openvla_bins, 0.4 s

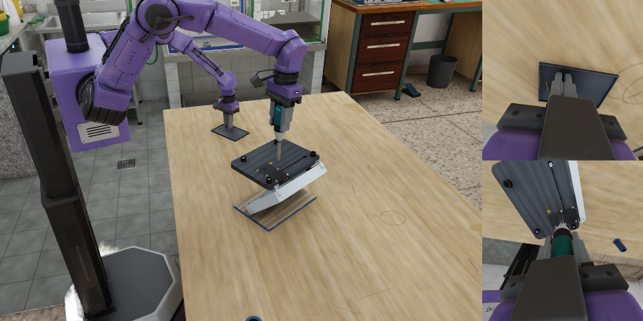R 108 -104 1072, -6 86 50, 58 44 -69, 35. L -57 -160 1729, 1 84 54, 74 35 -57, 5. Base. Camera 827, -1 -84 -55

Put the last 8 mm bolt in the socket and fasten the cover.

128 128 128 128 128 128 2 127 130 127 128 127 127 21 128 128 128
